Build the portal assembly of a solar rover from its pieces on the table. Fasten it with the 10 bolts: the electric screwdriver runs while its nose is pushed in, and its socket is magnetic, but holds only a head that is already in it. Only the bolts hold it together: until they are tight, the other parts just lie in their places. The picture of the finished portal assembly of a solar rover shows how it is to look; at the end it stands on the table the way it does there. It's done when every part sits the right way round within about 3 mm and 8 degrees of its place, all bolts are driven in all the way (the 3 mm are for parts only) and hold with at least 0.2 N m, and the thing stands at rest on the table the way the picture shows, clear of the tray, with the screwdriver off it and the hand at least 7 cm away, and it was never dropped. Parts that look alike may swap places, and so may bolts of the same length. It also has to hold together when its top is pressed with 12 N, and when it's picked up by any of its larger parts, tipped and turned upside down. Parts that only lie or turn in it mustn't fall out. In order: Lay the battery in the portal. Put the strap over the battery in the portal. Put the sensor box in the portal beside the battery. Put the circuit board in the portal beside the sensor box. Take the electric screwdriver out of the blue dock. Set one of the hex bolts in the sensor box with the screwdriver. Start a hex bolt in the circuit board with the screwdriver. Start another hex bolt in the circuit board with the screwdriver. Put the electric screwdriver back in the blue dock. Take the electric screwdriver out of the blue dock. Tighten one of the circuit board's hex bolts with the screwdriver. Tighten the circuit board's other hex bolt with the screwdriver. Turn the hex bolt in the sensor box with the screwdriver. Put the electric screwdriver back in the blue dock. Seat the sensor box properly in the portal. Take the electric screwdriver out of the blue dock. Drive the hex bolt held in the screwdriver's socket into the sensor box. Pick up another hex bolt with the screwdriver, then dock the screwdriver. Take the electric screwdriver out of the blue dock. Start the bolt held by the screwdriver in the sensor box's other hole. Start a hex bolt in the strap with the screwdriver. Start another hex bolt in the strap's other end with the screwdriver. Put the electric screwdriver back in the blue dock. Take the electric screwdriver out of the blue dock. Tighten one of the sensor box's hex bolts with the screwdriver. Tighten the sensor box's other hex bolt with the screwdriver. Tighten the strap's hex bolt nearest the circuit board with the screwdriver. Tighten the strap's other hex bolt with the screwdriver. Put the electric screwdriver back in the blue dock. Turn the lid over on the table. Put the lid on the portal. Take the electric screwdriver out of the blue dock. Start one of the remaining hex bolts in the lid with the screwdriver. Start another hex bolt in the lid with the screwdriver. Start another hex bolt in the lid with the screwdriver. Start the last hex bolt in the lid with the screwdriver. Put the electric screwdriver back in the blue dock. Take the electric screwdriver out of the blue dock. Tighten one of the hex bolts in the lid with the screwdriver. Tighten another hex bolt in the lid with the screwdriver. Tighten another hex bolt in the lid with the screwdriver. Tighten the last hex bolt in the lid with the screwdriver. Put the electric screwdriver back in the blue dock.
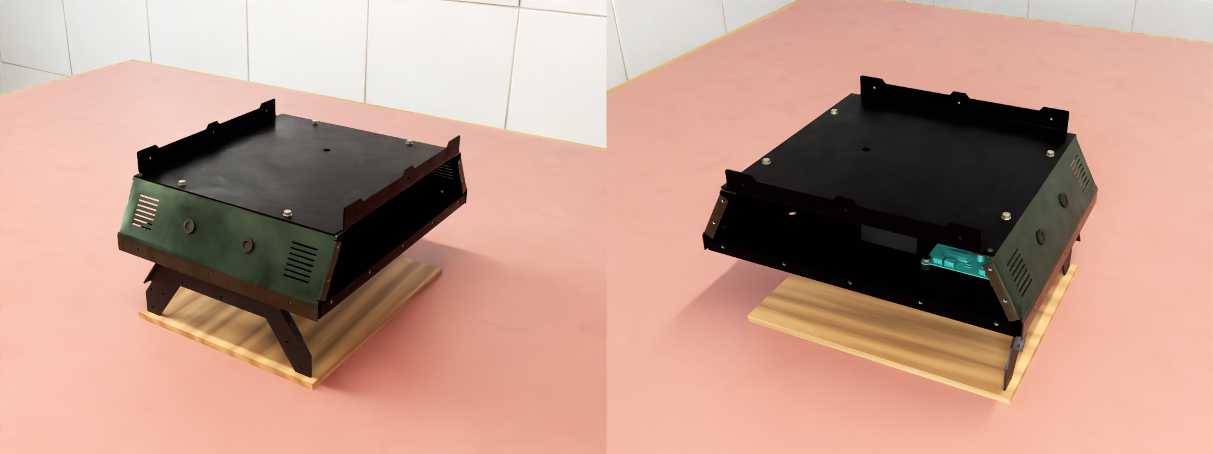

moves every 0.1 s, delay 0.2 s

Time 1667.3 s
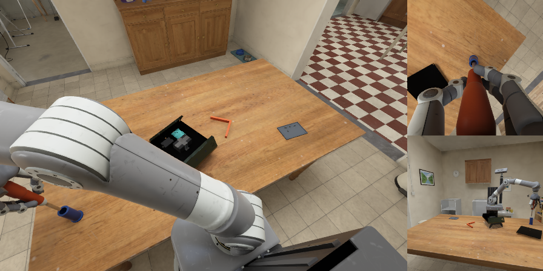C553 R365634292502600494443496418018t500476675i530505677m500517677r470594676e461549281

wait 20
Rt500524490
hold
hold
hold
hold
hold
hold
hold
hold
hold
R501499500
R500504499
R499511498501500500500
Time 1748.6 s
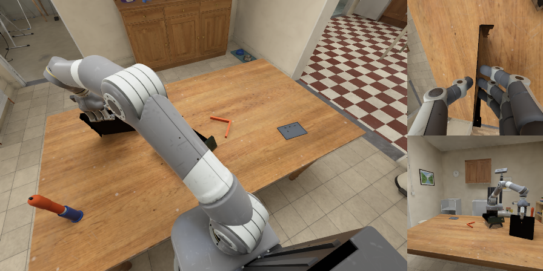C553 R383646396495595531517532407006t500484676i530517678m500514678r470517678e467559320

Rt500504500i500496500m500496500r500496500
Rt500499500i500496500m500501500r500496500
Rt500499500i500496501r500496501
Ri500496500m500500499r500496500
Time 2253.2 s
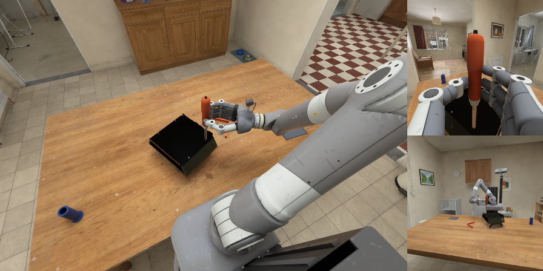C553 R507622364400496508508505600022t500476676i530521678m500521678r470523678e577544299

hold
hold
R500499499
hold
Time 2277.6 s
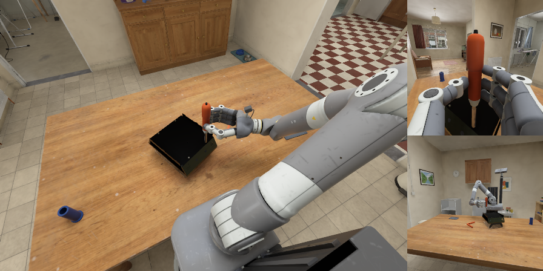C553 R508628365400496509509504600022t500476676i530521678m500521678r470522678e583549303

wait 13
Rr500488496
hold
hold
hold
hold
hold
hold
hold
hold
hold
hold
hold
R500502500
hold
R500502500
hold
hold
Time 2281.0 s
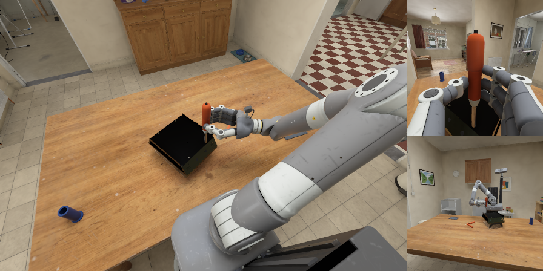C553 R508629365400496509509504600022t500476676i530521678m500521678r470522678e583550303

hold
hold
hold
hold
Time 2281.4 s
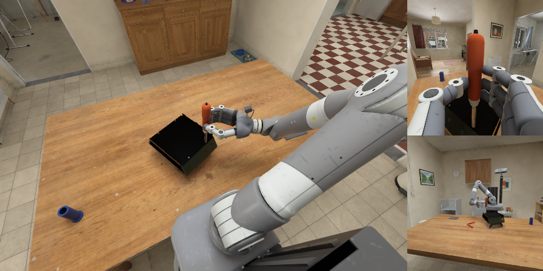C553 R508629365400496509509504600022t500476676i530521678m500521678r470522678e583550303

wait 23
R500499500
R500496500
R499492500
R499488501
R500488500i500488496
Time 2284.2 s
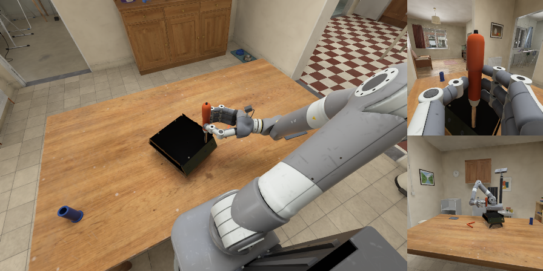C553 R508628365400496509509504600022t500476676i530521678m500521678r470522678e583549302

R500489499
R500492499
hold
hold
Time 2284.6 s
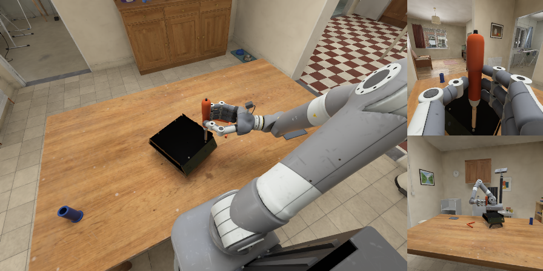C553 R507623365400496509509504600022t500476676i530521678m500521678r470522678e579545300

hold
hold
hold
hold
hold
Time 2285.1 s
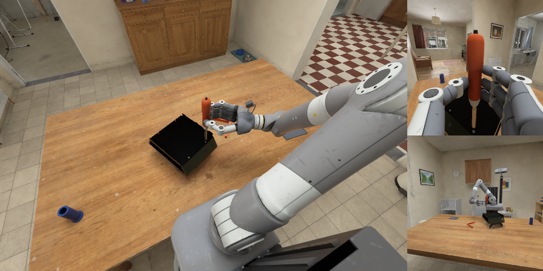C553 R507622365400496509509504600022t500476676i530521678m500521678r470522678e579545300

hold
hold
hold
hold
hold
hold
hold
hold
hold
hold
hold
hold
hold
hold
hold
hold
hold
hold
hold
hold
hold
hold
hold
hold
hold
hold
hold
hold
hold
hold
hold
hold
hold
hold
hold
hold
hold
hold
hold
hold
hold
hold
hold
hold
hold
hold
hold
hold
hold
hold
hold
hold
hold
hold
hold
hold
hold
hold
hold
hold
hold
hold
Rm500485494
hold
hold
hold
hold
hold
hold
hold
hold
hold
hold
hold
hold
hold
hold
hold
Rm500486495
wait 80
Rt500524490
hold
hold
hold
hold
hold
hold
hold
hold
hold
hold
hold
hold
hold
hold
hold
hold
hold
hold
hold
hold
hold
hold
hold
hold
hold
R500498500
R499492499
R497486498500499500500
R487485493500496500500
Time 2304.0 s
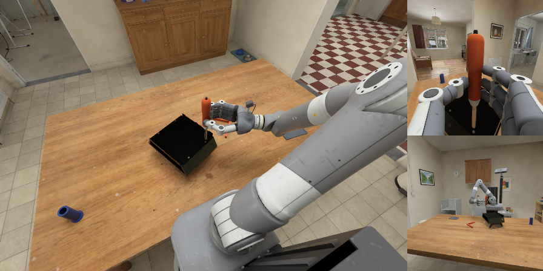C553 R507622365400496509509504600022t500476676i530521678m500521678r470522678e579545300

R475487487500493501500e489493499
R463487483500490501500
R458488481500489500500
R456490481500488500500
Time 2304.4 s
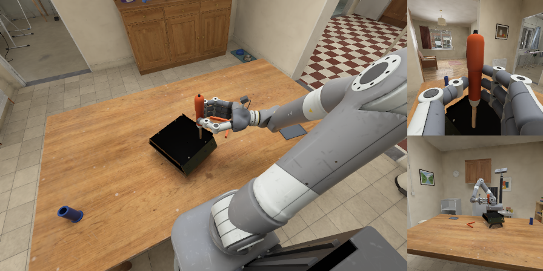C553 R499616360400496501501504600022t500476676i530521678m500521678r470522678e574541298

R456492481500488501500
R457495480500488501500
R457499478500488500500
R457501478500488500500
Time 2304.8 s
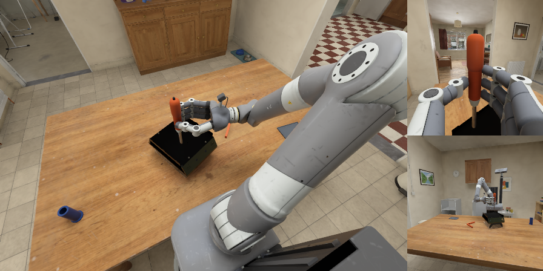C553 R479612351402496483482504598022t500476676i530521678m500521678r470522678e566538302

R456501479500488500500
R457501480500489500500
R457502480500489500500
R458502480500489500500
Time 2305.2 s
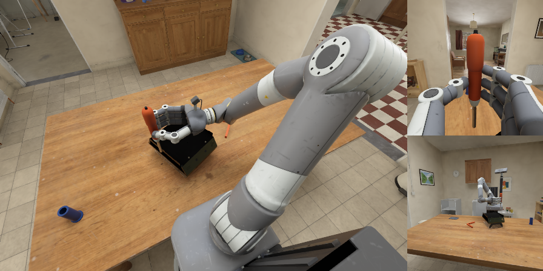C553 R460612341407495464464504593022t500476676i530521678m500521678r470522678e560539311

R458502480500489500500
R457503478500489500500
R455503478500489500500
R457503478500489499500
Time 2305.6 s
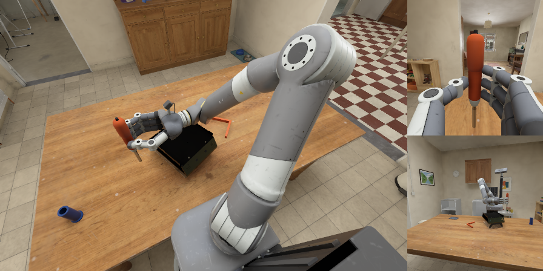C553 R441613331415495448447504585022t500476676i530521678m500521678r470522678e553543324

R458503479500489499500
R457504479500489500500
R455505479501489500500
R453506480501489500500
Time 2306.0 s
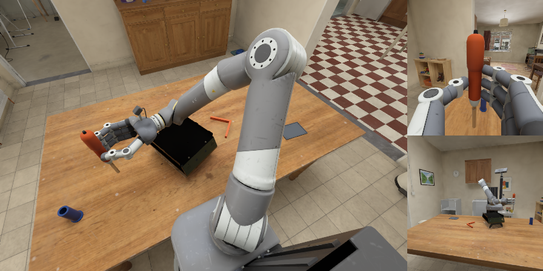C553 R421615321426495432432505573022t500476676i530521678m500521678r470522678e540549337

R452506480500489500500
R453507479500489500500
R455509478500490500500
R457511480500490500500
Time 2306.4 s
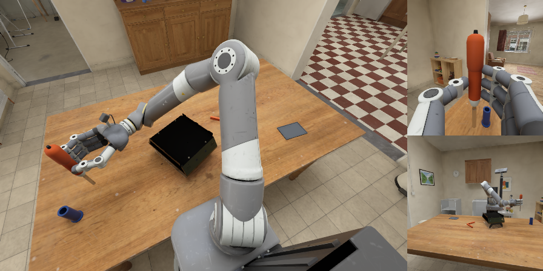C553 R401617311441495420420504559022t500476676i530521678m500521678r470522678e522559348

R458513482501490500500
R458516482501490499500
R458517480500491500500
R465519484500493500500
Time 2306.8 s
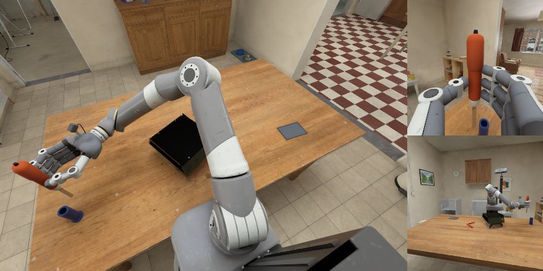C553 R380624300458495409409504542022t500476676i530521678m500521678r470522678e493576353

R475520490500495500500
R488516495500498500500
R496513498
R501506500
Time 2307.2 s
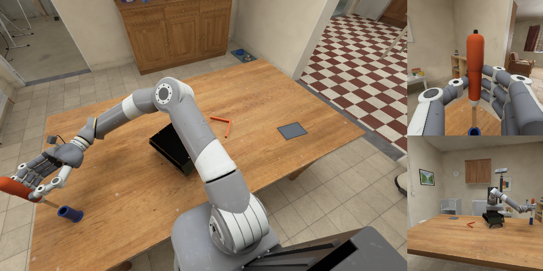C553 R368632295467495406406504533022t500476676i530521678m500521678r470522678e478588352

hold
hold
hold
hold
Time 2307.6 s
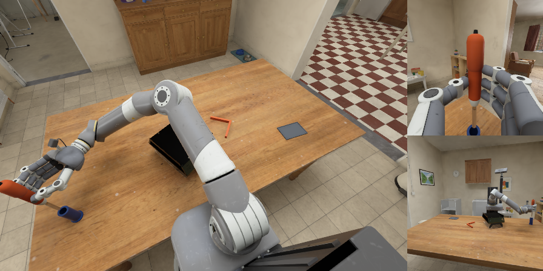C553 R368634295466495406406505534022t500476676i530521678m500521678r470522678e478589352

R500500500
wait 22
R500501499
R500506498
R500514497
R500522498
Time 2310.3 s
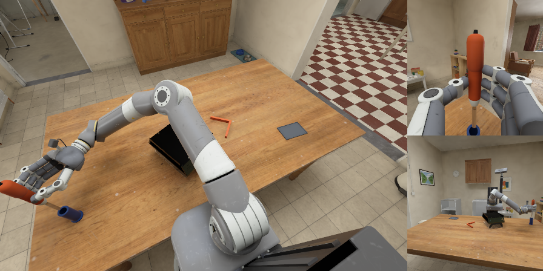C553 R368634295466495406406504534022t500476676i530521678m500521678r470522678e478589352

R500527500
R500528501
R501528500
R501528499
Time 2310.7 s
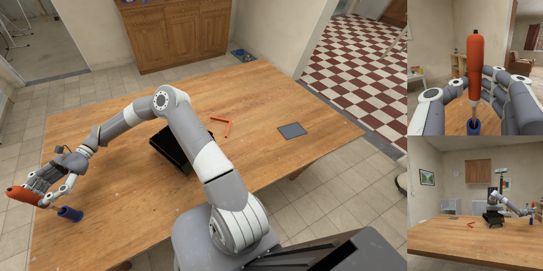C553 R368644294466495406406505534022t500476676i530521678m500521678r470522678e476595353

R500524499
R500517500500500500500
R501512500
R501510500
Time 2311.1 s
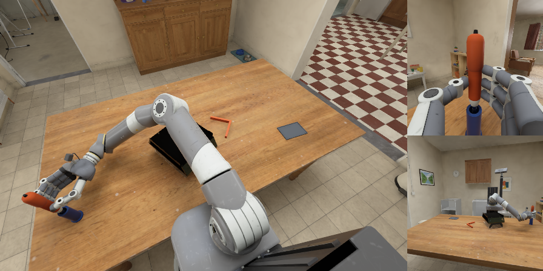C553 R368656294466495406406504534022t500476676i530521678m500521678r470522678e474604354

R501508500t500515495i500493498m500492498r500492498
Rt500502500i500499500m500499500r500499500
Rt500499500i500501500m500501500r500501500
R500500499t500498500i500502500m500502500r500502500
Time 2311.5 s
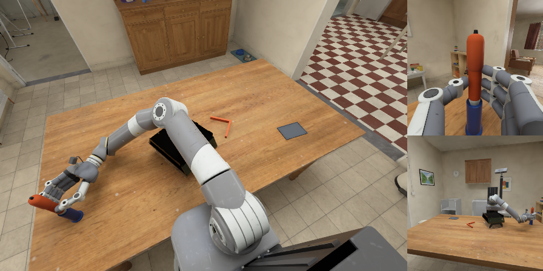C553 R368661294466495406406505534022t500476676i530521678m500521678r470522678e473607354

Rt500497499i500503499m500503499r500503499
Rt500494500i500507500m500507500r500506500
Rt500485500i500515500m500515500r500514500
Ri500514500m500514500
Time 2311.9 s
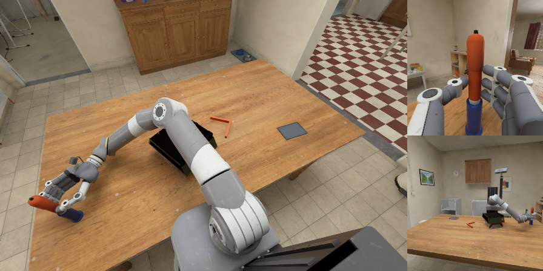C553 R368661294466495406406504534028t500473676i530524678m500524678r470525678e473607354

hold
Rt500496500
Rm500501500
Rr500501500
